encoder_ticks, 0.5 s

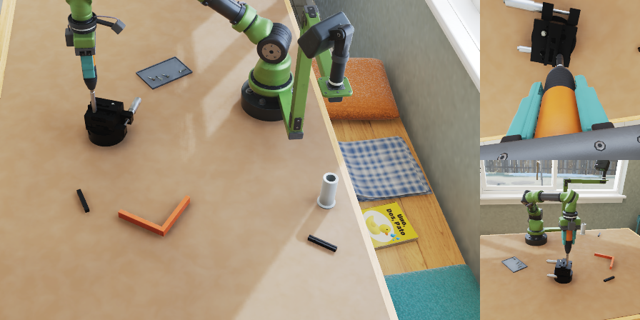R joints 21 54 79 59 -96 122 -5, 504 103 240, 0 1 -100, 0 100 1, 36. Camera 364 1585 1354, -13 -70 -70, -99 14 4
2285,2667,2942,2719,956,3441,1990,36

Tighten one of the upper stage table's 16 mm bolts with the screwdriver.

2286,2672,2940,2726,956,3435,1997,0
